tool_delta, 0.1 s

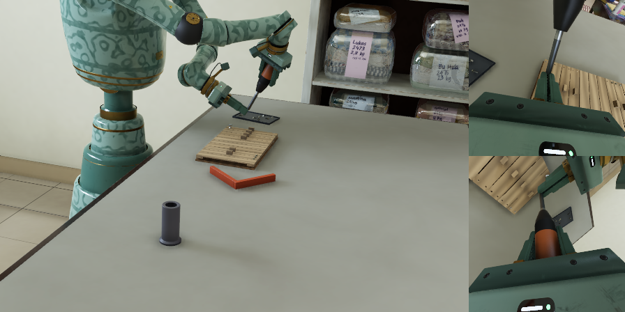R 132 443 1954, -12 89 45, -74 -38 55, 37. L 65 555 1957, 86 50 -15, -17 0 -99, 3. Base. Camera 643, 2 34 94, 100 -6 0

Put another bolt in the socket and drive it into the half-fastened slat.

R502500503500501500463 L503500499501501499515
